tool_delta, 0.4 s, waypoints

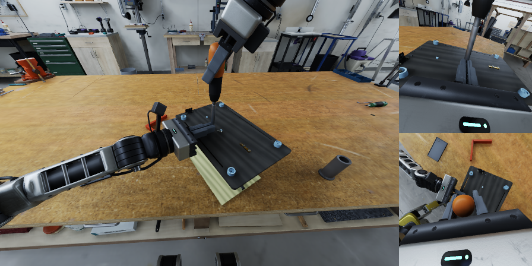R 27 99 305, -45 87 20, 40 0 92, 34. L 29 246 295, 86 9 51, 51 0 -86, 2. Base. Head -2 42. Camera 445, 0 67 74, 100 0 0

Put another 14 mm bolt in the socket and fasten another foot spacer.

R500500500500500500491 L501500500500510500499 E500500
